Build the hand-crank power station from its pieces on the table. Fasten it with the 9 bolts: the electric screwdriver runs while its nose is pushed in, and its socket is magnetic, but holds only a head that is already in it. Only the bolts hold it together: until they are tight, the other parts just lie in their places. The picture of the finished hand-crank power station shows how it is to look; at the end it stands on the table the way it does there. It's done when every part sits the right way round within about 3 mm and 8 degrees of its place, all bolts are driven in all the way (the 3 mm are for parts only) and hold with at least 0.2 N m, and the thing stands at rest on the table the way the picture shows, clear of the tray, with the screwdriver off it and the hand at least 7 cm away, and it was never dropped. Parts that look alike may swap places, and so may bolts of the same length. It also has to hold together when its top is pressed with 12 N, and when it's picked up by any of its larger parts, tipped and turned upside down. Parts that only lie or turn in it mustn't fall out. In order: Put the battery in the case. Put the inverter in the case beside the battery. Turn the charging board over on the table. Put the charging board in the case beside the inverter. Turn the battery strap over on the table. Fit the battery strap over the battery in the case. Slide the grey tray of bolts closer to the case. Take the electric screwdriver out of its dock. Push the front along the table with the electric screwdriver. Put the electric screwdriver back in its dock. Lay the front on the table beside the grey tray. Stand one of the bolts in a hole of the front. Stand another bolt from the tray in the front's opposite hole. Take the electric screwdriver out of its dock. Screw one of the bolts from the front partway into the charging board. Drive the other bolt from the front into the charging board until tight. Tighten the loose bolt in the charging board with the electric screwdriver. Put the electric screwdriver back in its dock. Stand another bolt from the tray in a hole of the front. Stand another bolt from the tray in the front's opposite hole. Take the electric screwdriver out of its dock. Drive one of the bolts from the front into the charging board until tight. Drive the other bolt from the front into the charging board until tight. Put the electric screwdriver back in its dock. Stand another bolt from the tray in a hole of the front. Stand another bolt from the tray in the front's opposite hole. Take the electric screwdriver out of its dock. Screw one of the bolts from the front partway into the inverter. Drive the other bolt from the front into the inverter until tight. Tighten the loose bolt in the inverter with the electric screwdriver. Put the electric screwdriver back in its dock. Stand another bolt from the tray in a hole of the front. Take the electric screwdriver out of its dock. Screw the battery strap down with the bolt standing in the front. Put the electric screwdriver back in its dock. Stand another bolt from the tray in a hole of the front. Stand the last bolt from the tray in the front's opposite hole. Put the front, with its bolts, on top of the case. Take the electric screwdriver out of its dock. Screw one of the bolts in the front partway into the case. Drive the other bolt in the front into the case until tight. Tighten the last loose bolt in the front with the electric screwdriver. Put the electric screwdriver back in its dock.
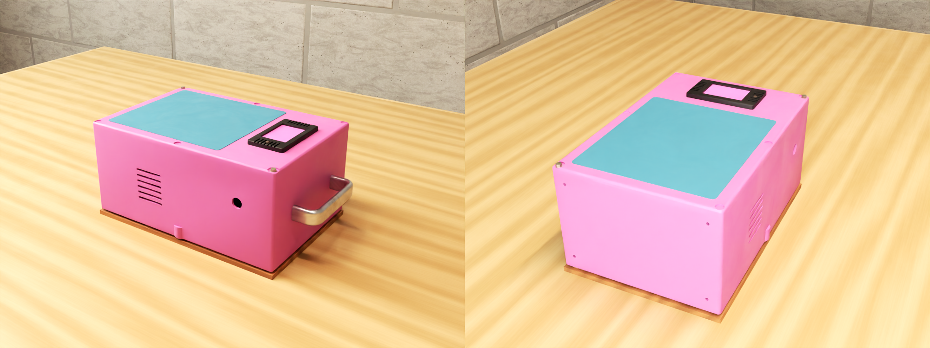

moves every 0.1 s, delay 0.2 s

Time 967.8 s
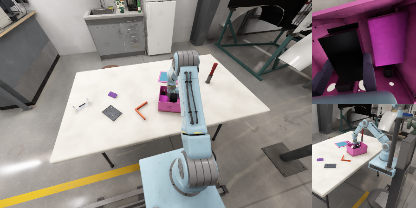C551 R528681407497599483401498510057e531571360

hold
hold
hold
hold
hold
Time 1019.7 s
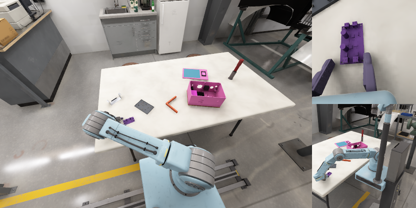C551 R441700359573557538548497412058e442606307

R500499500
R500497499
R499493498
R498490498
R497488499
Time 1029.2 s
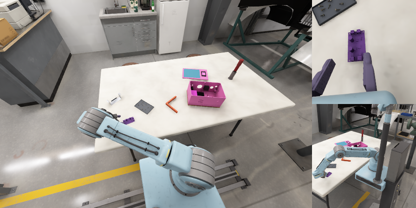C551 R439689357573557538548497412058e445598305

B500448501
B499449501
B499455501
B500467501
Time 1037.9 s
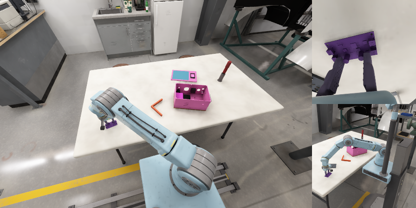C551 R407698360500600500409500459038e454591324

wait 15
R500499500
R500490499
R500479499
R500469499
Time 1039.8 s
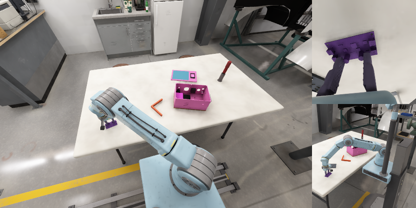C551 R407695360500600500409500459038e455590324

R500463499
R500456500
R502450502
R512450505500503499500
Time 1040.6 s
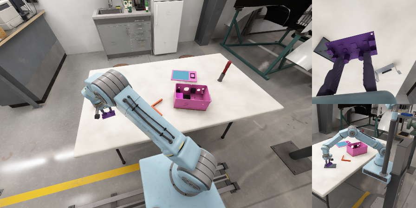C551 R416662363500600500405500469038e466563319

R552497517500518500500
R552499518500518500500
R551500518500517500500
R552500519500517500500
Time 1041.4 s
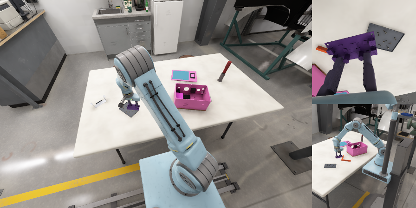C551 R464660379500600500403500524038e486550327

R550498518500517500500
R549499517500518500500
R549500517500518500500
R550501518500517500500
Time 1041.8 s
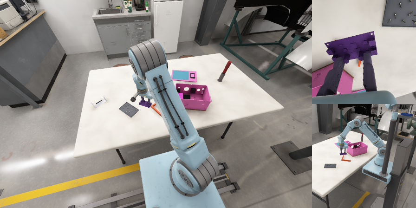C551 R483659386500600500411499546038e496548332

R550502518500517500500
R551501517500517500500
R551500517500518500500
R552500517500518500500
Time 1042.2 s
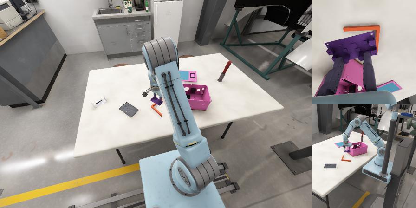C551 R505660394499600500426499567038e505549338

R552500517499518500500
R552500517500517500500
R552500517500517500500
R551501517500517500500
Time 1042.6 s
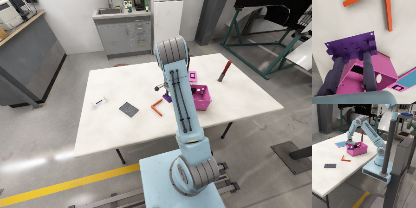C551 R527660401499600500446500584038e515551344

R550500518500517500500
R550499518500518500500
R551499518500518500500
R551499518500517500500
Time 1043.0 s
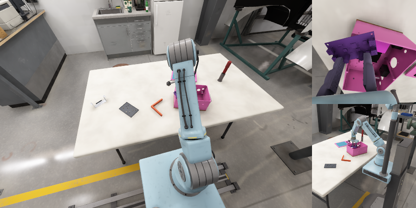C551 R550660408499600500470500596038e526557351

R551500518500517500500
R551503517500517500500
R549507516501517500500
R543518514501515500500
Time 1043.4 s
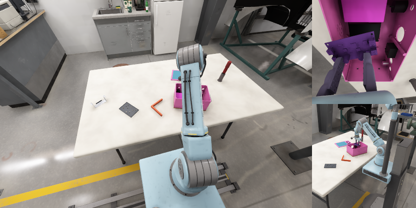C551 R572660416499600500496500600038e537565357

R536529512500512500500
R521540507500507500500
R507543502
R500536500
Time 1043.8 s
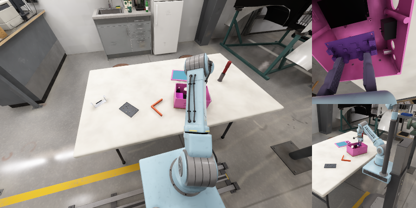C551 R587671421499600500514500599038e547579363

R499526500
R499513499
hold
hold
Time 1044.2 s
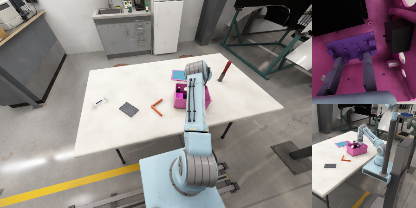C551 R587683421499600500514500599038e548586366

hold
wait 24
R500502501
R499508502
R498514502500501499500
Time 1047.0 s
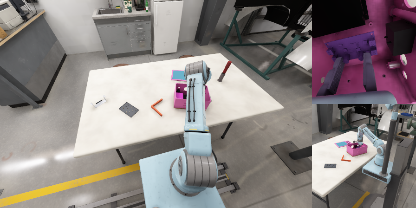C551 R587683421499600500514500599038e548586366

R499516501
R499515501500500499500
R500514500
R499512500
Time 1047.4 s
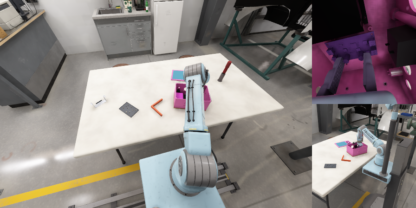C551 R587689422500600500515500599038e548591368

R500506500
hold
hold
hold
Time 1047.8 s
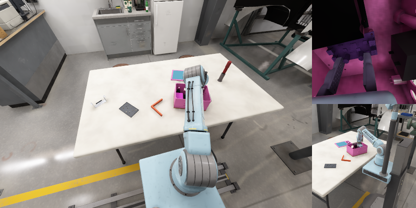C551 R586693421500600500515500599038e548593368

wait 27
R500501501
R500501501501500500500
R500502500
hold
R500502500
R500502500
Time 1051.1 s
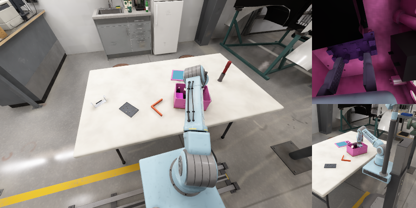C551 R586693422500600501515499599038e549593368

R500502500
R500500500
hold
hold
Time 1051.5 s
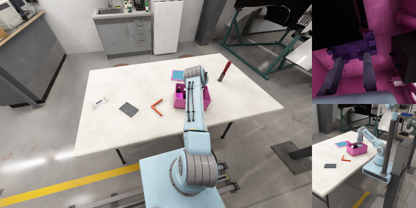C551 R586694422500600501515499599038e549593368

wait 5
R500500500500500500515
R500500500500500500505
hold
hold
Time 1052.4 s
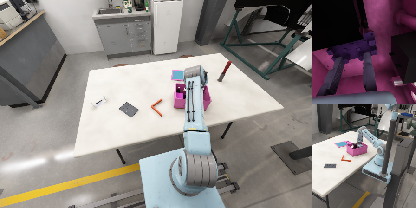C551 R586693422500600501515499599047e549593368

hold
R500496501
R500491502
R500486501
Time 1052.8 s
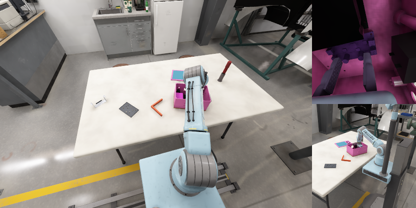C551 R586693422500600501515499599043e549593368

R500484500
R500489500
hold
hold
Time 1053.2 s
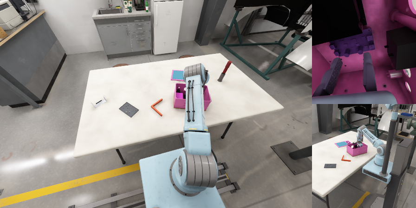C551 R586687422500600501515499599043e548589367

hold
hold
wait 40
R500495500
R500484499
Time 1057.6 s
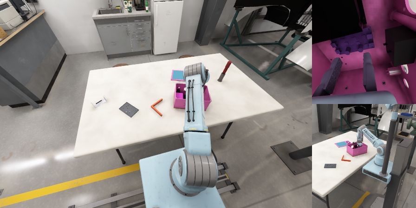C551 R586687422500600501515499599043e548589367

R500470499
R499459501500499500500
R495452502501495500503
R489451501501489501503
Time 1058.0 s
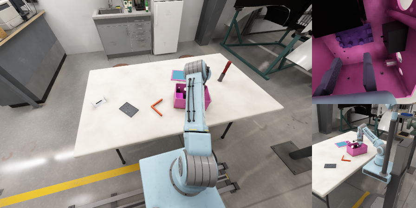C551 R586676422500600501514499599043e547582365

R481456499502482502491
R474468499503474502500
R468479499503469502493
R466490500504467502500
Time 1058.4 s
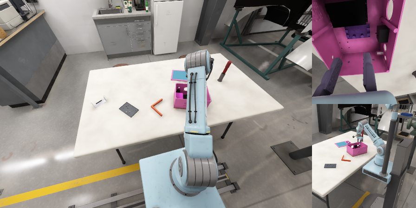C551 R577656422497600505482495598035e544567358

R465497501505467502497
R466499501505467501500
R465499501506467500496
R466499501506468500500
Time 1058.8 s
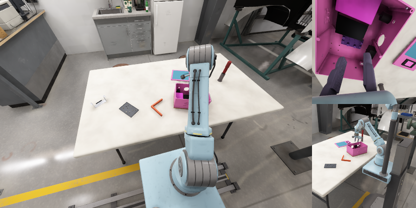C551 R562655422492599509437488577029e543560354

R466499500506468500496
R466500500507467500500
R466500501507467500497
R467500501507468499500
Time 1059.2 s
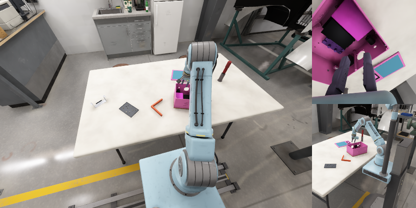C551 R547655423487598513409483537024e542557351

R466499501508468498497
R465498499509468498500
R465499499509468498496
R465501499509469498500
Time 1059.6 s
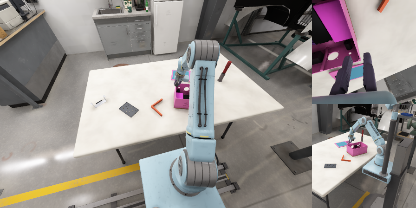C551 R534654423483597517402484494021e542555350

R465505499510469497496
R466509500510469497500
R469518500509472497500
R474531500508476497500
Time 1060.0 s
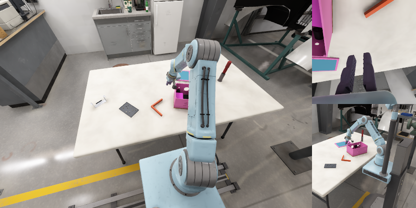C551 R517657423477595522418493443015e542555350

R481537500506483498500
R491532500503492500500
R498521500
R500510500501500500503
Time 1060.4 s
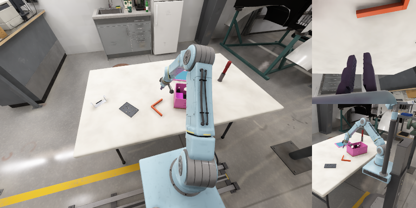C551 R511670423475594523432500427015e542564356

R499503500500500500503
R500500500500500500497
R501499500
hold
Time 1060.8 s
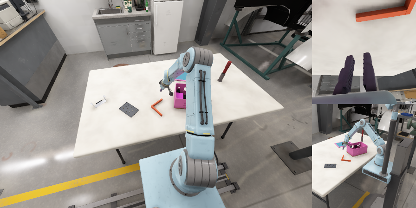C551 R511672423475594524432500427013e542566357

hold
hold
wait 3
B500502500
B500510500
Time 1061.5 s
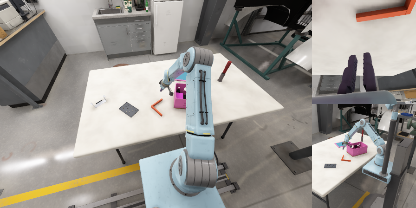C551 R511672423475594524432500427013e542565357

B500523500
B500537500
B501549500
B501555500
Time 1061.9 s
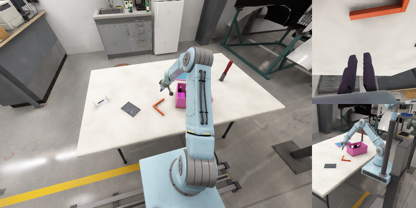C551 R511672423475594524432500427013e542565357

B501558500
B501555500
B501549500
B501538500
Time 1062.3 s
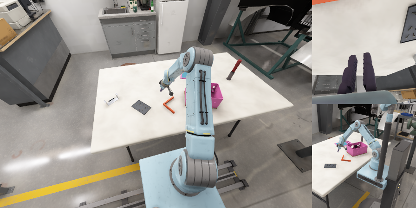C551 R511672423475594524432500427013e542565357

B500526500
B500511500
hold
hold
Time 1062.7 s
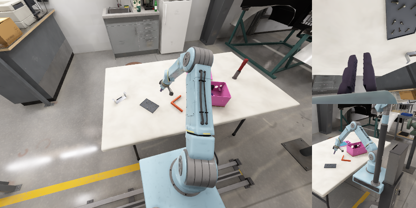C551 R511672423475594524432500427013e542565357

hold
hold
hold
hold
